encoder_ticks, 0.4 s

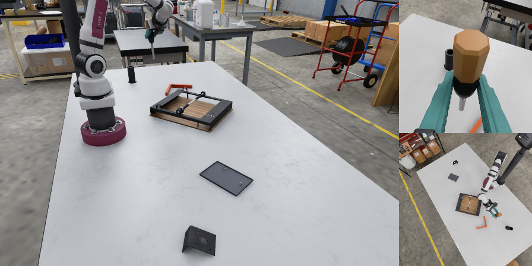R joints -28 14 109 48 69 44, 276 361 305, -16 81 -57, 97 24 7, 30. Camera 53 -998 575, 29 81 -52, 94 -33 1
1734,2211,3292,2590,2837,2548,30

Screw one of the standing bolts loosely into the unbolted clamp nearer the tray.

1911,2209,3300,2481,2966,2471,1
